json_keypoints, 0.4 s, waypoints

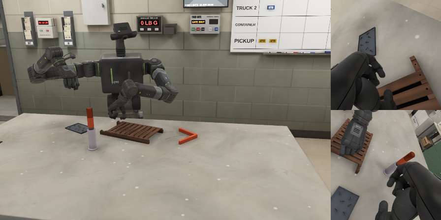R 475 -260 244, -1 0 -100, 70 71 -1, 18, tips 17 24 106, 17 70 107, 6 44 74, -10 40 66, -21 39 60. L 479 -24 60, 1 6 -100, 42 90 6, 15, tips 17 -26 106, 17 -68 108, 7 -44 74, -10 -40 66, -21 -39 59. Base. Camera 2030 72 618, -94 11 -31, 12 99 -1
{"right": {"points": [476.2, -259.4, 364.4, 462.1, -273.1, 244.5, 488.8, -246.2, 244.3], "thumb": [16.5, 24.0, 106.3], "index": [16.9, 70.1, 107.4], "middle": [6.1, 43.7, 74.0], "ring": [-10.1, 40.4, 65.9], "little": [-21.2, 39.3, 59.8]}, "left": {"points": [478.0, -31.0, 179.9, 486.4, -7.8, 61.2, 471.5, -39.5, 59.1], "thumb": [17.0, -25.8, 106.3], "index": [17.1, -68.3, 107.6], "middle": [6.7, -43.6, 74.0], "ring": [-9.7, -40.4, 65.6], "little": [-20.9, -38.9, 59.2]}, "base": [0.0, 0.0, 0.000]}

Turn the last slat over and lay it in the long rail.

{"right": {"points": [490.4, -281.1, 345.2, 477.0, -294.8, 225.2, 504.0, -267.6, 225.2], "thumb": [16.5, 23.5, 106.2], "index": [16.8, 70.1, 107.3], "middle": [6.1, 43.8, 73.8], "ring": [-10.1, 40.2, 65.3], "little": [-21.0, 39.3, 59.8]}, "left": {"points": [506.5, 1.9, 207.6, 490.0, 4.0, 87.4, 480.4, -30.2, 93.5], "thumb": [17.4, -25.4, 106.4], "index": [17.1, -69.3, 107.6], "middle": [6.7, -43.6, 74.2], "ring": [-9.7, -40.3, 65.2], "little": [-21.4, -39.3, 58.4]}}
